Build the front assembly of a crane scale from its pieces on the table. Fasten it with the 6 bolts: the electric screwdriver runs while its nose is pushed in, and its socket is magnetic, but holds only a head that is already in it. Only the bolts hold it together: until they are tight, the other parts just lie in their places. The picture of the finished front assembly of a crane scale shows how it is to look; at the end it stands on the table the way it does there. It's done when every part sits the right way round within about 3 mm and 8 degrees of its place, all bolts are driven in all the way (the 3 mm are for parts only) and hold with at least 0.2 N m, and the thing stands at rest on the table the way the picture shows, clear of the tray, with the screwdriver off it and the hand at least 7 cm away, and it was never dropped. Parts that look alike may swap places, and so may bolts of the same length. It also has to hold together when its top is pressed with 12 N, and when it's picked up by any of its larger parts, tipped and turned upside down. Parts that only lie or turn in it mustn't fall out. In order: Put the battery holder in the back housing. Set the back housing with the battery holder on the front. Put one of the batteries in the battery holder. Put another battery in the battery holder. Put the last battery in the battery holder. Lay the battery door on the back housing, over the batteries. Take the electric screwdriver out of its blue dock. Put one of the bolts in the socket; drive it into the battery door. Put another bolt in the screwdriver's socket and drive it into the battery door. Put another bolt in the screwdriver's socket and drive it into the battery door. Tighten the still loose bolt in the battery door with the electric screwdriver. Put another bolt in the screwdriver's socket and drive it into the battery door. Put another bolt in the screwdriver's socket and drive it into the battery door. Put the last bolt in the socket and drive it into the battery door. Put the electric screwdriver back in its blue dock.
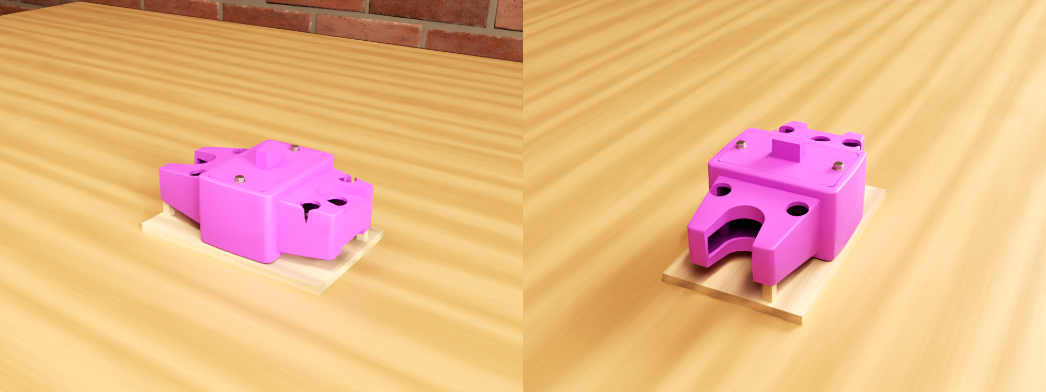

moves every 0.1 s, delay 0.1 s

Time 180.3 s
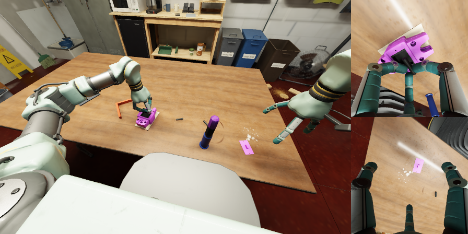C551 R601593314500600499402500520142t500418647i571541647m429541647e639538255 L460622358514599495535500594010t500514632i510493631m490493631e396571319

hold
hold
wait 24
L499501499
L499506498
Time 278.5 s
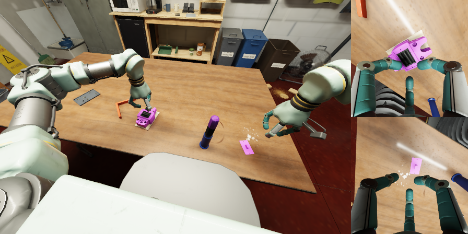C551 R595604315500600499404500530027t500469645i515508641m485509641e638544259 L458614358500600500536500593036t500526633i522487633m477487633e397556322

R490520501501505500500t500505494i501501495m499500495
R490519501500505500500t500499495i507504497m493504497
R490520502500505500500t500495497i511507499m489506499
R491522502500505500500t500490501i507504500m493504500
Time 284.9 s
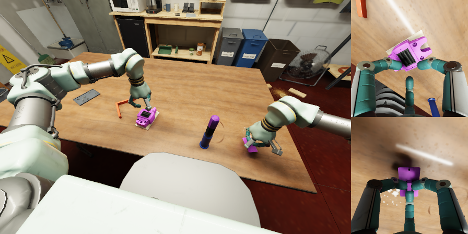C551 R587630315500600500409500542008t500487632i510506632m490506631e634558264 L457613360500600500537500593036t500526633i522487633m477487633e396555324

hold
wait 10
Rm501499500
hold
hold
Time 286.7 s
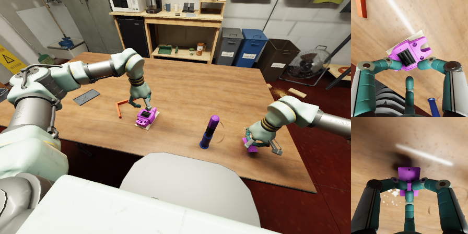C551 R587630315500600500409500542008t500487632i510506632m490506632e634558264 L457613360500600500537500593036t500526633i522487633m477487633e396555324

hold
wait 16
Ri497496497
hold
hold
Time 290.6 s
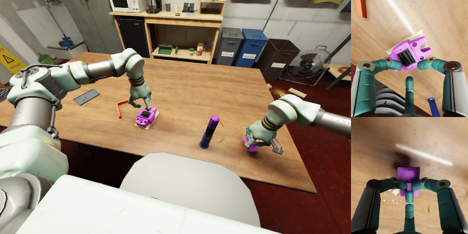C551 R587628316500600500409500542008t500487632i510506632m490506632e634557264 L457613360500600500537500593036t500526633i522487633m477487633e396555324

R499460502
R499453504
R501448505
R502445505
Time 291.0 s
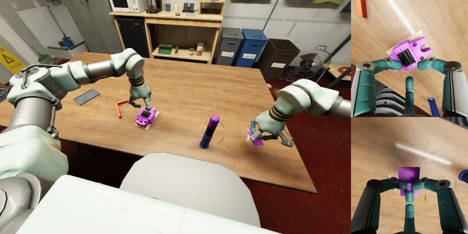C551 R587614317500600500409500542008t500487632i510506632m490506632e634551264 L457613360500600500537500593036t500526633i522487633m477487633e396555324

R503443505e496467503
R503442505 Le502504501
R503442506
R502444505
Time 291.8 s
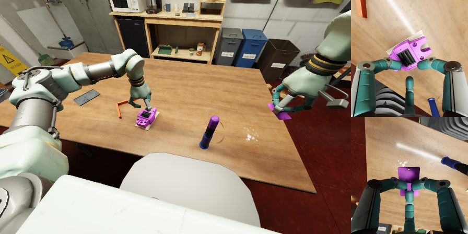C551 R590576321500600500409500541008t500487632i510506632m490506632e632530265 L458614358500600500536500593036t500526633i522487633m477487633e397557322

R500488501
hold
R500499499
hold
hold
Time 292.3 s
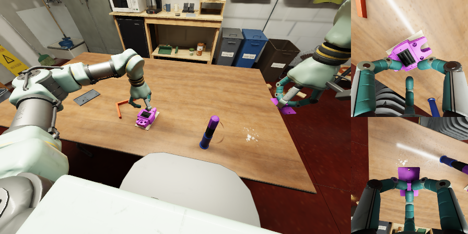C551 R590572322500600500409500541008t500487632i510506632m490506632e631526266 L458614358500600500536500593036t500526633i522487633m477487633e397557322

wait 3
Rm501499499 B500503500
B500510500
B500520500
B501529501
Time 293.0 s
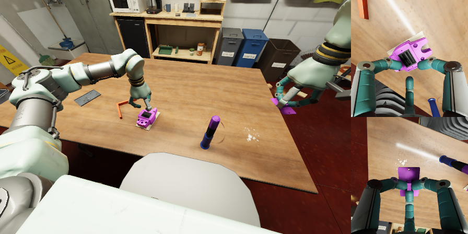C551 R589572322499600500409499541008t500487632i510506632m490506632e630526266 L457614359500600500536500593036t500526633i522487633m477487633e396557322

B501538501
B501546501
B501553501
B501558501
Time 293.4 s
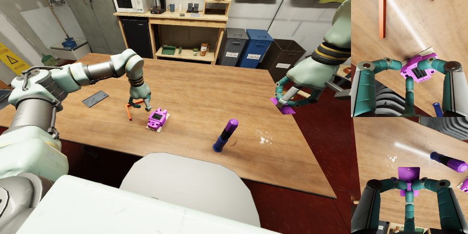C551 R588570322500600500409500543008t500487632i510506632m490506632e630525265 L456613360500600500537500593036t500526633i522487633m477487633e398555324

B501563501
B501567502
B501570502
B501571502
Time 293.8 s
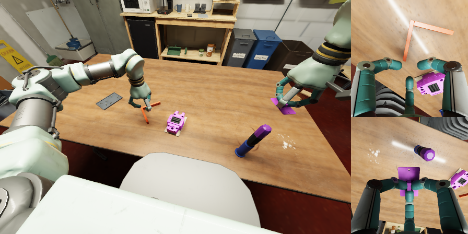C551 R587568323500600500409500542008t500487632i510506632m490506632e632522266 L456610360500600500536500593036t500526633i522487633m477487633e398553324

B501570501
B501568501
B501565501
Rm501500499 B501561502
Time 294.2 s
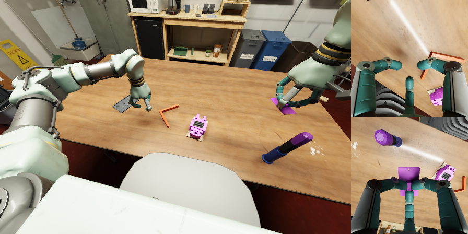C551 R584571323500600500409500542008t500487632i510506632m490506632e628525266 L452613360501600500536500593036t500526633i522487633m477487633e395556323

B500556501
B500549501
Ri497497498 B501541501
B501533501
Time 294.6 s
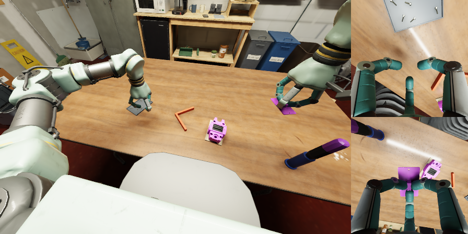C551 R588568321500600500409500542008t500487632i510506632m490506632e632523264 L457611359501600500536500593036t500526633i522487633m477487633e399554322

B500524500
B500515500
hold
Ri497497497
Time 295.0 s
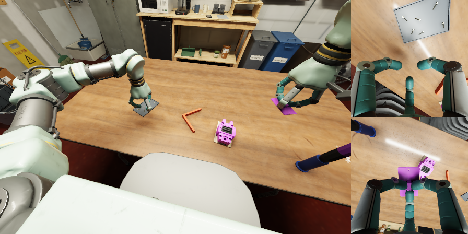C551 R592569320500600500409500542008t500487632i510506632m490506632e634524264 L461612358501600500537500593036t500526633i522487633m477487633e401555322

hold
hold
hold
hold
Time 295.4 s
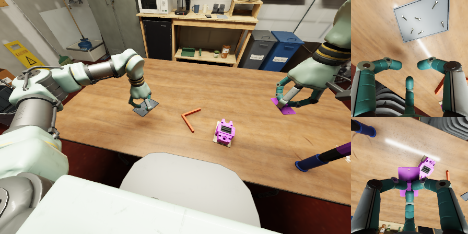C551 R588571321500600500409500542008t500487632i510506632m490506631e628526265 L456613358500600500536500593036t500526633i522487633m477487633e395556322

Rm501499500
hold
hold
hold
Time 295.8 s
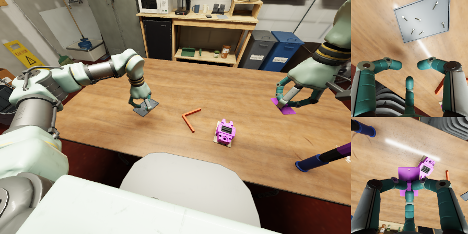C551 R592570321500600500409500542008t500487632i510506632m490506632e633524264 L461612359500600500537500593036t500526633i522487633m477487633e400555323

hold
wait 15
Ri497497498m501500499
hold
hold
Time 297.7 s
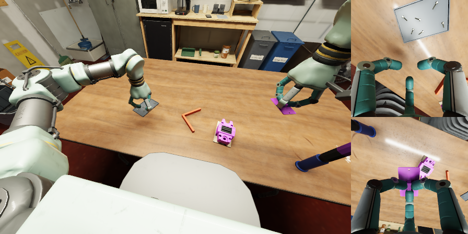C551 R592570321500600500409500542008t500487632i510506632m490506632e633524265 L461612359500600500537500593036t500526633i522487633m477487633e400555323

hold
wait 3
R498501499500498500500
R495505501500495500500
R490514503500488500500
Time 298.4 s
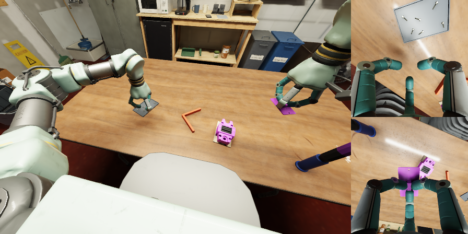C551 R592570321500600500409500541008t500487632i510506632m490506632e633524265 L461612359500600500537500593036t500526633i522487633m477487633e400555323

R484524506500481499500
R479534508499475499500
R476539510499471499500
R475541510499469500500
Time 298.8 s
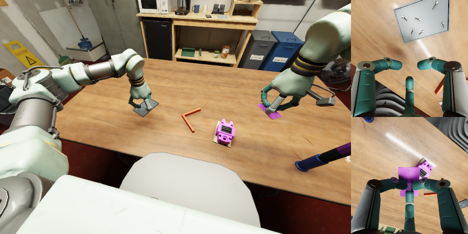C551 R586580323501600499401501517008t500487632i510506632m490506632e631528269 L461612359500600500537500593036t500526633i522487633m477487633e400555323

R474541510499469500500
R473542510499469500500
R473542509499468499500
R473542509499469500500
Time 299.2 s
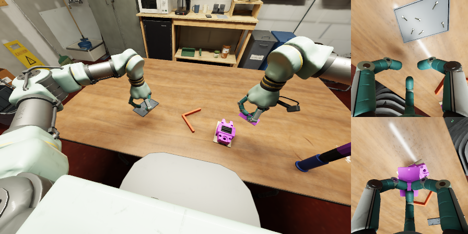C551 R576596328502600497403501477008t500487632i510506632m490506632e626535278 L461612358500600500537500593036t500526633i522487633m477487633e400555323

R475541509499471500500
R480539508499476500500
R486535506500482500500
R492528503500489500500
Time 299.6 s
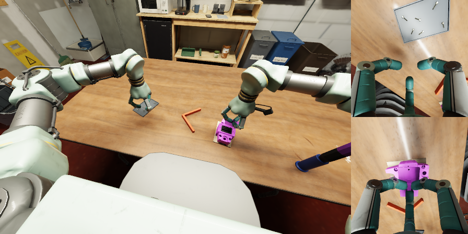C551 R568612331503600496417501444008t500487632i510506632m490506632e620542287 L461612358500600500537500593036t500526633i522487633m477487633e400555322

R496519501
R499510500
R500504499501500500500
hold
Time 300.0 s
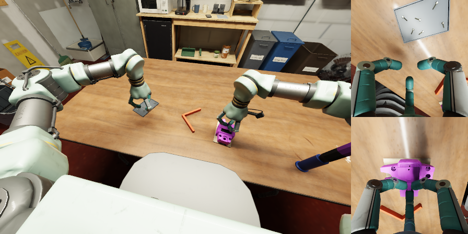C551 R566619332504600496421501439008t500487632i510506632m490506632e618547290 L461612358500600500537500593036t500526633i522487633m477487633e400555322

hold
R501498499
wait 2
Rm500499500
Ri497497497
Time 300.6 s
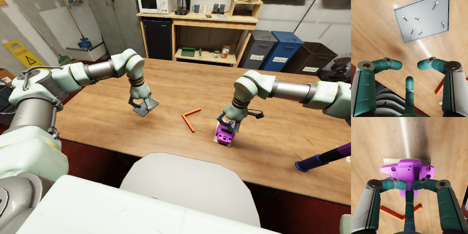C551 R566619332504600497421501439008t500487632i510506632m490506632e618547290 L461612358500600500537500593036t500526633i522487633m477487633e400555322

hold
R500499499
Rm501500500
hold
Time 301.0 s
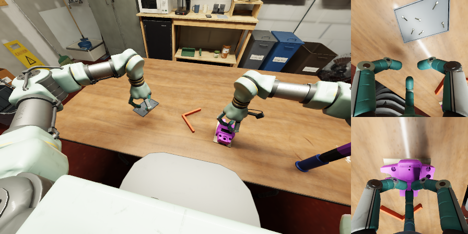C551 R566619332504600497421501439008t500487632i510506632m490506632e618547290 L461612358500600500537500593036t500526633i522487633m477487633e400555322

hold
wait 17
R500500499500500501500
R499503498498500503500
R499506498497500505500
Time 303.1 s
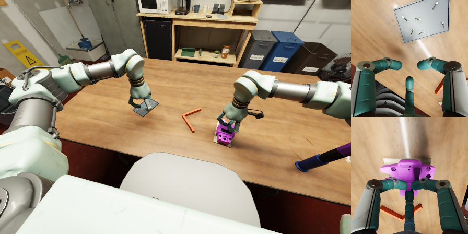C551 R566619332503600497421501439008t500487632i510506632m490506632e618547290 L461612358500600500537500593036t500526633i522487633m477487633e400555322

R499508497497499505500i498497498
R498509497497499505500
R498507498
R498504499
